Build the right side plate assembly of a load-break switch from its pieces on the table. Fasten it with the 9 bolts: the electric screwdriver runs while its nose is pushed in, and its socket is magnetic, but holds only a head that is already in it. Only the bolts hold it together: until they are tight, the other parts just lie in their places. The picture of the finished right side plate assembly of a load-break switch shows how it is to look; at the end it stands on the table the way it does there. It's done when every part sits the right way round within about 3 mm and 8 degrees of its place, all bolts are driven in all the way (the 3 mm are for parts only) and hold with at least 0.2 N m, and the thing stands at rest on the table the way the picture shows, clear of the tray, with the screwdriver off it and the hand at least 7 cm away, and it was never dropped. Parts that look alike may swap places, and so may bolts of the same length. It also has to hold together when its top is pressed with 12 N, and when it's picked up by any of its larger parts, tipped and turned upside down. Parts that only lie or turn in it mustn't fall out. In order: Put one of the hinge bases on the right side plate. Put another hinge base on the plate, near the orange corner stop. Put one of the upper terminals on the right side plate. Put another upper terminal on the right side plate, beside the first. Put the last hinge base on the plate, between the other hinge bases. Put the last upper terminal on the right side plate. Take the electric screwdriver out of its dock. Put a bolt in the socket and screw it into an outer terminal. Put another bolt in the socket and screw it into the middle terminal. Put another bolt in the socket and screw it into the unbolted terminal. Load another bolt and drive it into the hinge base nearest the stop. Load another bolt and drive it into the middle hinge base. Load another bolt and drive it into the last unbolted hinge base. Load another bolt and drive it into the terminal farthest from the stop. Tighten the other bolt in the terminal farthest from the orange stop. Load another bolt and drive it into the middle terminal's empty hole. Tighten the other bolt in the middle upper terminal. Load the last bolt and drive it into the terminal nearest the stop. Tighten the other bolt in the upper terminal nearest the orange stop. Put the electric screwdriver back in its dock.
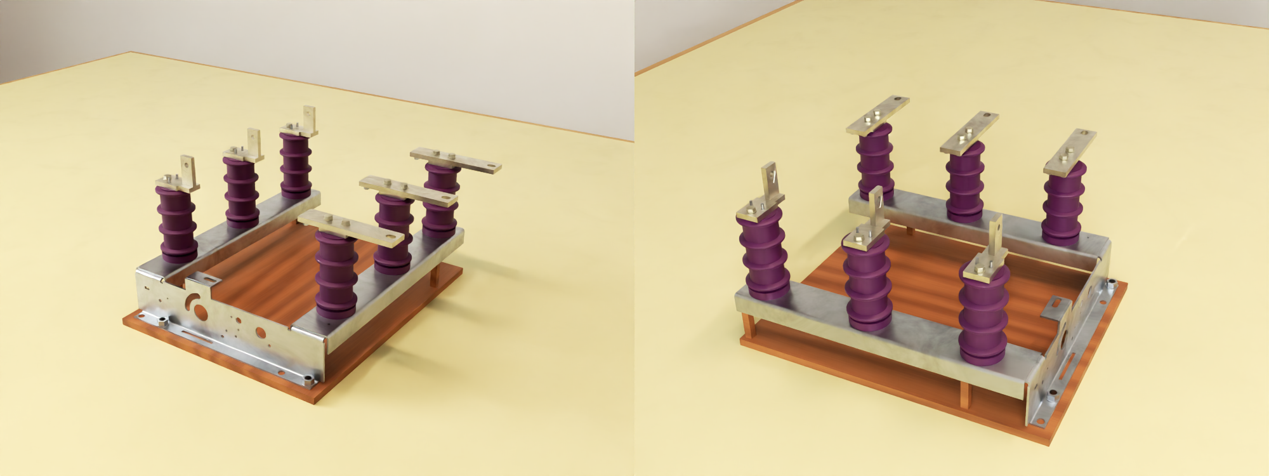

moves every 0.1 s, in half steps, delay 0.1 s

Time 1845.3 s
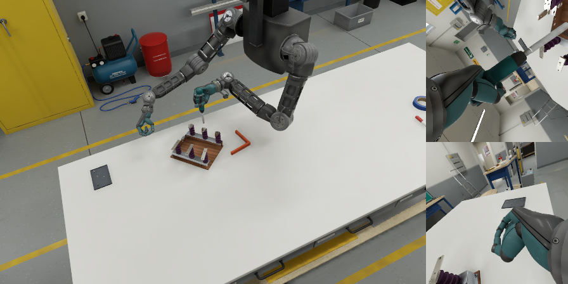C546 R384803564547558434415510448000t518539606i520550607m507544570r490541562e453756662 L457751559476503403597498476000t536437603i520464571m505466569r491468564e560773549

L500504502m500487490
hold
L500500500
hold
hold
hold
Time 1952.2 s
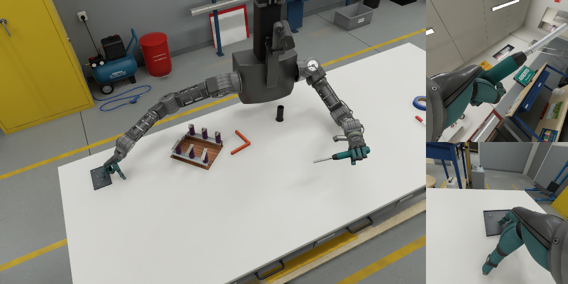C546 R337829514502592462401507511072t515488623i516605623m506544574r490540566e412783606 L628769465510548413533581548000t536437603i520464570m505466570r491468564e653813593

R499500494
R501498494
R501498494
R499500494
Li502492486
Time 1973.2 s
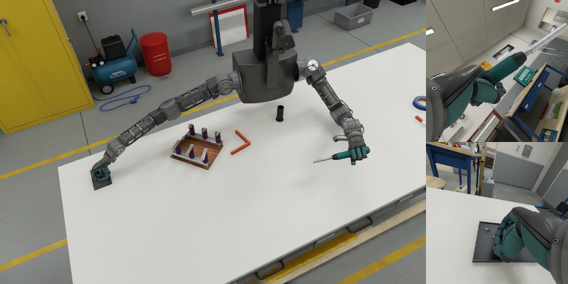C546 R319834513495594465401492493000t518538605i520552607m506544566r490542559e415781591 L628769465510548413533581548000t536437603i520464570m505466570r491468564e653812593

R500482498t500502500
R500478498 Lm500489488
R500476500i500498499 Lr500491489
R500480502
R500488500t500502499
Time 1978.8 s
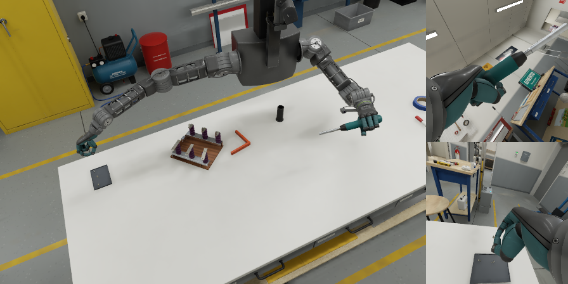C546 R318782514496594466401493492000t518539606i519552608m506544566r490542559e412735594 L628724465510548413533581548000t536437603i520464570m505466570r491468564e656773589

R506432499e514430490 L500438502e467408533
R506438499e514432490 L500446500e463410536
R502450500e513438493 L500452500i501491487e462416536
R500460502e513446493 L500460500e460424539
R502470501e513454493 L500468500e460432539
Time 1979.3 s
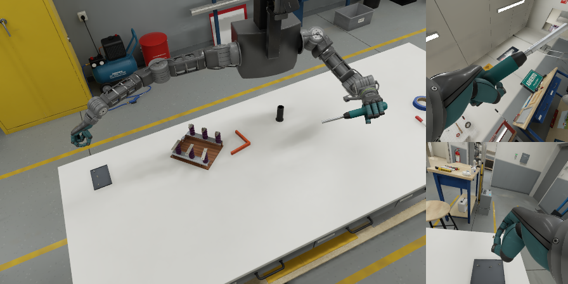C546 R318766514496594466401493492000t518539606i519552608m506544566r490542559e412721594 L628709465510548413533581548000t536437603i520464570m505466570r491468564e657758588

R502478501e513466493 L500478500e462442536
R502488501e513482493 L500486502e465454535
R502500501e513500493 Le469464532
Re514514490 Le474472527
Re513526486 Le480478519
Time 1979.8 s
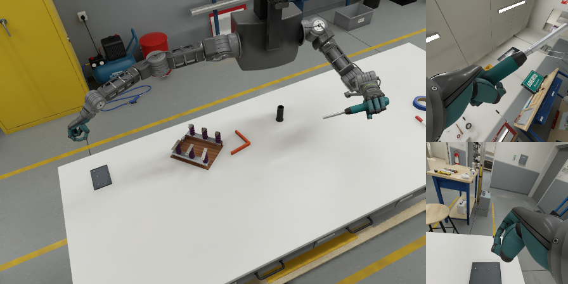C546 R317758516495594466401492493000t518539606i519552608m506544566r490542559e412710595 L628705465510548413533581548000t536437603i520464570m505466570r491468564e655751590

Le487484514
hold
hold
R501502496
hold
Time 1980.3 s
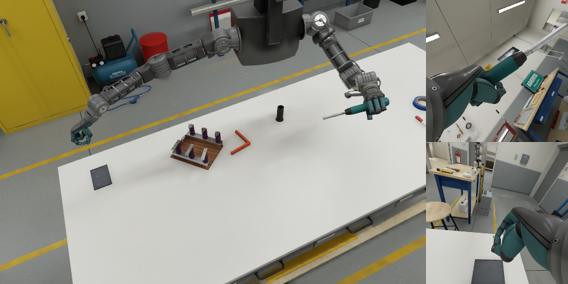C546 R319763513496594465401492492000t518539606i519552608m506544566r490542559e413713594 L628705465510548413533581548000t536437603i520464570m505466570r491468564e653748593

hold
hold
hold
Lr500491489
hold
hold
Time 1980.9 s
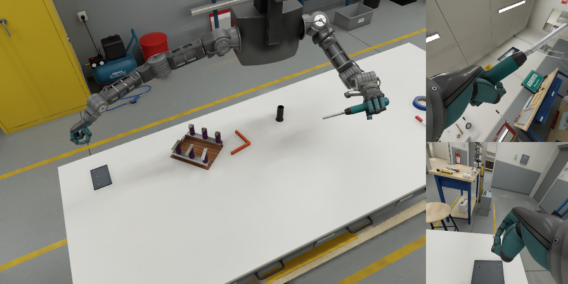C546 R319763514496594465401492492000t518539606i519552608m506544566r490542559e413713594 L628705465510548413533581548000t536437603i520464570m505466570r491468564e653748593

hold
hold
hold
Lr499491489
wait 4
R504502501e499508506
R509506504
R519514510
R525516517e495536547
R532522521
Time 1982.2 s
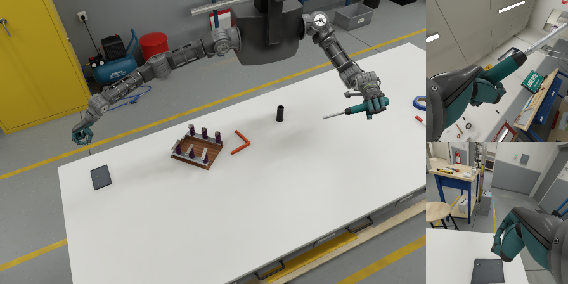C546 R321764515496594465401492492000t518539606i519552608m506544566r490542559e413715598 L628705465510548413533581548000t536437603i520464570m505466570r491468564e653748593

R537524524
R540524527
R542526529
R542526527
R542526527
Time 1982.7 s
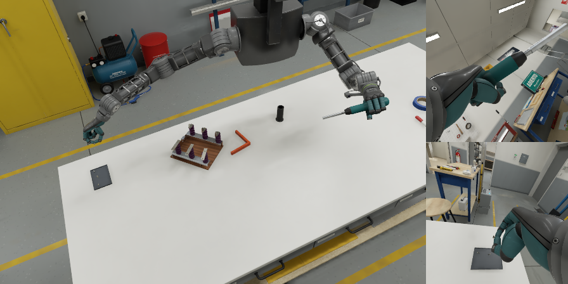C546 R331771522495594465401492492000t518539606i519552608m506544566r490542559e414728613 L628705465509548413533581548000t536437603i520464570m505466570r491468564e653748593

R542526527
R542528527
R541526525e515522544
R541524525
R542526527
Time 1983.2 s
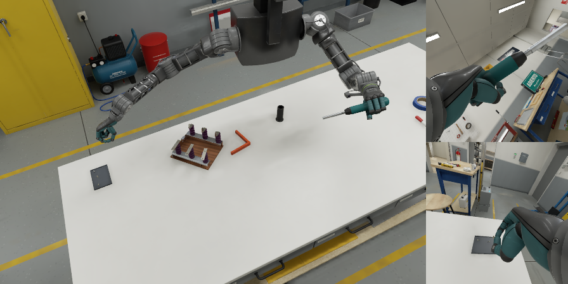C546 R342778529495594465401492492000t518539606i519552608m506544566r490542559e418736625 L628705465510548413533581548000t536437603i520464570m505466570r491468564e653748593

R542528527 Li502492487
R542528527
R541526525e520514538
R542528527
R542528529
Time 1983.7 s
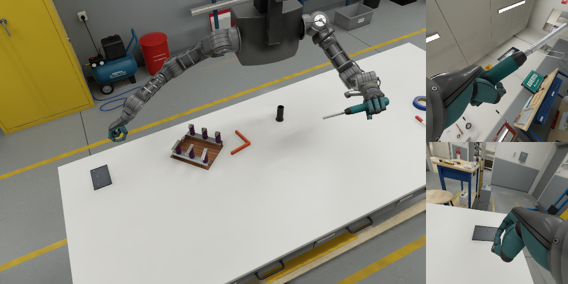C546 R353785537495594465401492492000t518539606i519552608m506544566r490542559e424742636 L628705465510548413533581548000t536437603i520464570m506466570r491468564e653748593

R544528526
R543526524
R541526525e523510534
R542528527
R542528529
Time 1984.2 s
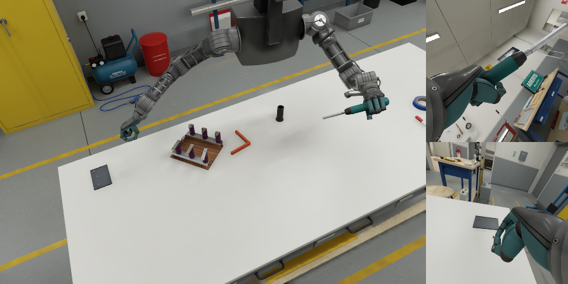C546 R365792544495594465401492492000t518539606i519552608m506544566r490542559e431747646 L628705465510548413533581548000t536437603i520464570m506466570r491468564e653748593

R542526527
R542526527
R542526527e528506530
R542526527 Lm500489488
R541526525
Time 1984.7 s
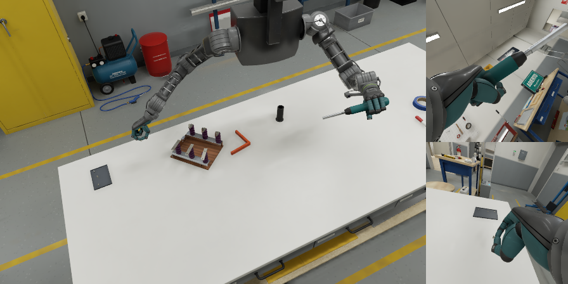C546 R377799552495594466401492492000t518539606i519552608m506544566r490542559e439750655 L628705465510548413533581548000t536437603i520464570m506466570r491468564e653748593

R539526523 Li501491487
R532522521
R523516517e516502517
R515510511
R509506504
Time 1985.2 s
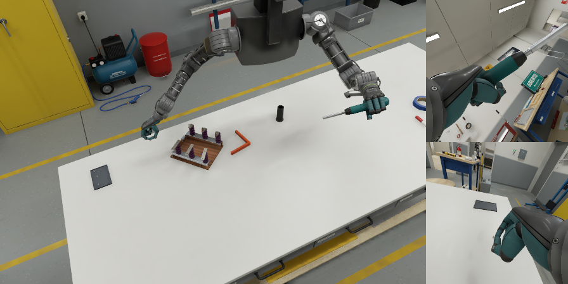C546 R386806558496594466401492492000t518539606i519552608m506544566r490542559e447752661 L628705465510548413533581548000t536437603i520464570m506466570r491468564e653748593

hold
hold
hold
hold
hold
Lm500488489
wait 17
Lr499491490
hold
hold
hold
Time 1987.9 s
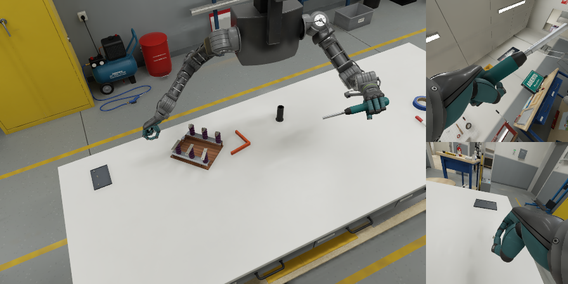C546 R387806558496594466401492492000t518539606i519552608m506544566r490542559e447752662 L628705465510548413533581548000t536437603i520464570m505466570r491468564e653748593

hold
Lm499489489
hold
hold
hold
hold
hold
hold
Lm500489489
hold
Lr499491489
hold
hold
hold
hold
Lm501489489
hold
hold
hold
hold
hold
Lr500491489
Lm500489489
hold
hold
hold
Lm499489489
hold
hold
hold
hold
hold
Lr499491489
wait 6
Lm500489488
hold
hold
hold
hold
hold
Lr499491490
hold
Lm501488489
R501500498
B500501499
R503500495 B500501498
R504500493 B500500497
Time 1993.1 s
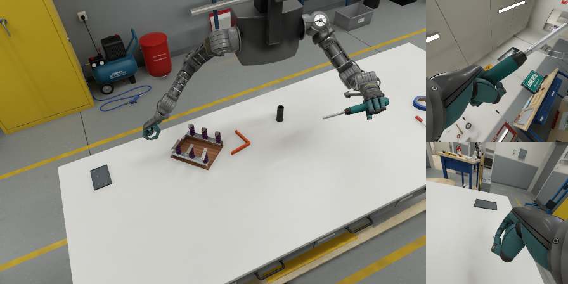C546 R387806558496594466401492492000t518539606i519552608m506544566r490542559e448752662 L628705465509548413533581548000t536437603i520464570m506466570r491468564e653748593

R503498489500498500500 Lm500489489 B501499496
R503500489 B501500495
R507500488500498500500 B500501494
R512502489500498500500 Lm499489489 B500500494
R507500486500496500500 B500500493
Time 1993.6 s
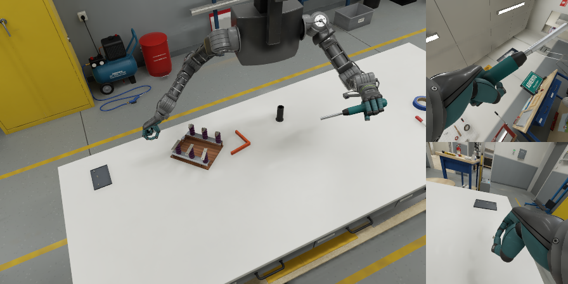C546 R387806558496594466401492492000t518539606i519552608m506544566r490542559e448753662 L625705463508548413533581548000t536437603i520464570m506466570r491468564e652748591

R505498480 B501500492
R511500479500496500500e489500490 B501500491
R511500477500496500500 B501500491
R511500479500496500500 B500500490
R511500477500496500500 B500500489
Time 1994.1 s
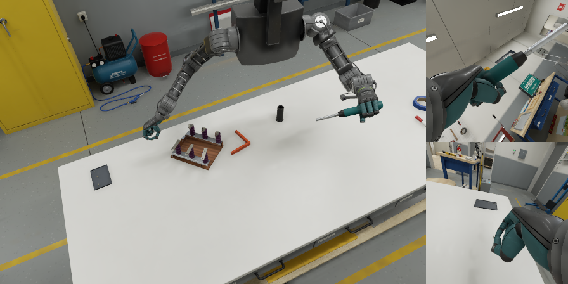C546 R387806558496594466401492492000t518539606i519552608m506544566r490542559e446754662 L620705461505548412535581547000t536437603i520464570m505466570r491468564e651748587

R515500476500494500500 B501500488
R514498472500494500500 B501501487
R515500469500494500500 B501501486
R518502471500494498500e490502484 B501500486
R515500468498494500500 B501500486
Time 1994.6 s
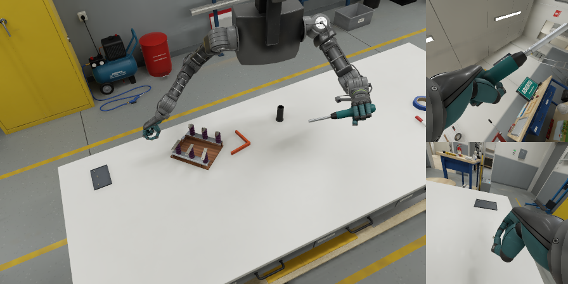C546 R388806558496594466401492492000t518539606i519552608m506544566r490542559e446755662 L612705457501548412537581545000t536437603i520464570m505466570r491468564e648748582

R515498468500494500500 Lm500489489 B501500485
R519500467500494500500 B501500484
R518500465500494500500e487504481 B501501483
R520500462500494500500 Lr500491489 B501501482
R521500462500492500500 B502500482
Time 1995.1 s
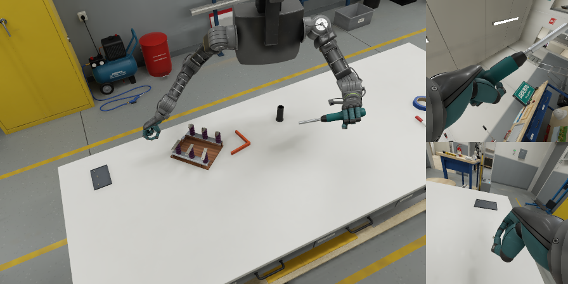C546 R387806558496594465401492492000t518539606i519552608m506544566r490542559e445757663 L601705454496548412540581543000t536437603i520464570m505466570r491468564e645748576

R519500460500492500500 B502500482
R519498458500492500500 B501501481
R523500459500492500500e486504477 B501501480
R525502459500492500500 Lm501489489 B501500480
R520498454500492500500 B501500480
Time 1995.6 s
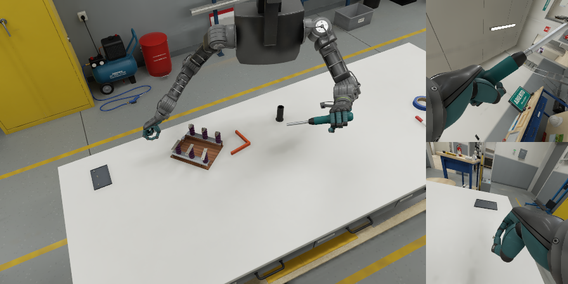C546 R388807558496594466401493492000t518539606i519552608m506544566r490542559e444758663 L588705450490548413543581540000t536437603i520464570m505466570r491468564e640748568

R522498454500492498500 B501501479
R526502454500490498500 B502501478
R526502454500490500500e487504472 Li502492487r499491489 B502501478
R521498452498492500500 Lm500489489 B502501478
R525500453500492500500 B502501477
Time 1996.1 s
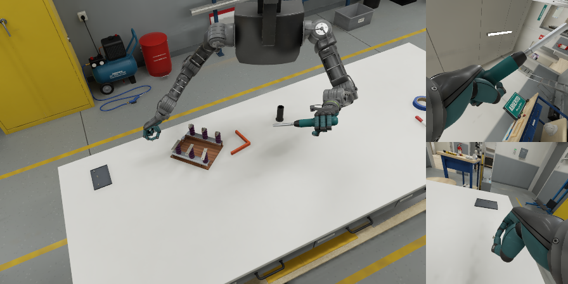C546 R388806558496594466401493492000t518539606i519552608m506544566r490542559e444760664 L573705446483548414546581536000t536437603i520464570m506466570r491468564e635748561

R525500451500490500500 Lm499489489 B501501476
R524498449500490500500e487502470 B501501476
R525500451500490500500 B502501477
R524500449500490500500 B502501476
R526500448500490500500 B501501476
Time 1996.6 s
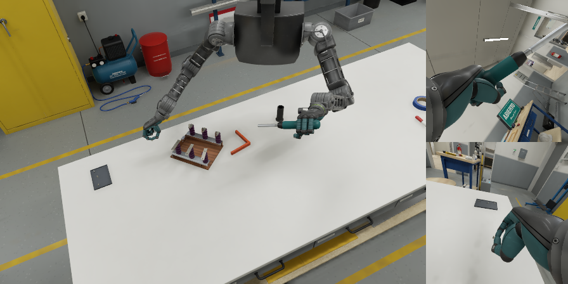C546 R388806558496594466401493492000t518539606i519552608m506544566r490542559e443762664 L556705444475548416549581532000t536437603i520464570m505466570r491468564e628748552

R526500448500490500500e490504467 Li501492487 B501501475
R526500448500490500500 Lr499491490 B502501475
R524498447498490500500 B502501475
R528500446498490499500 B501501475
R528502448500490498500 B501502475
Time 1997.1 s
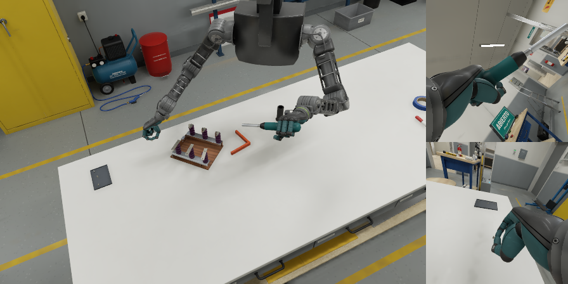C546 R387806558496594465401492492000t518539606i519552608m506544566r490542559e444764663 L538705443467548418551581527000t536437603i520464570m505466570r491468564e620748544

R526500448500490500500e489504466 B502502475
R526498446500490500500 B502501475
R523498445500490500500 B501501475
R526500448500490500500 B501501475
R528500448500490500500 B502501475
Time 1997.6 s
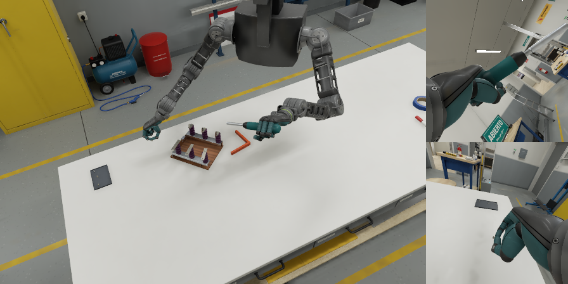C546 R388806558496594465401493492000t518539606i519552608m506544566r490542559e446766663 L521705444460548422554581522000t536437603i520464570m505466570r491468564e612748537

R525500444500490500500 B502502475
R523500445500490500500 B501502475
R528500448500490500500e496502466 B501501475
R525500451500490500500 B501501475
R522498447500490500500 B501502475
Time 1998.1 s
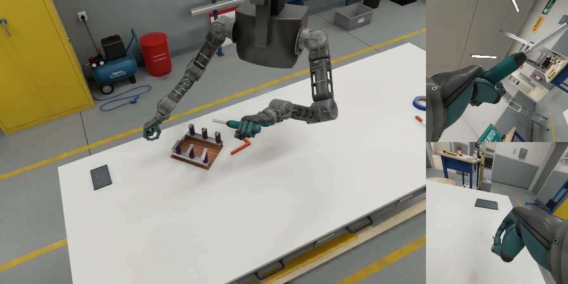C546 R388807558496594465401493492000t518539605i519552608m506544566r490542559e448767662 L503705447453548426556581517000t536437603i520464570m505466570r491468564e603748531

R526500446500490500500 B501502475
R526500448498490500500 B501501476
R523500451498490500500 B501501476
R521498450500490500500 B501502476
R524500449500490500500 Lm500489489 B501502477
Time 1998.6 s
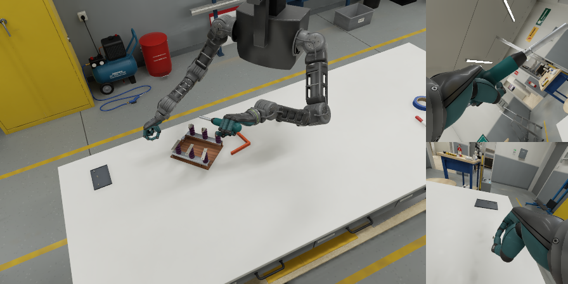C546 R388806558496594465401493492000t518539605i519552608m506544566r490542559e452768661 L486705452446548431557581512000t536437603i520464570m505466570r491468564e593748526

R524500449500490500500e496498468 B501502478
R521498452500492500500 B501501478
R522500454500492500500 B501501477
R522500454500492500500 B501502478
R522500454500492500500 B501502479
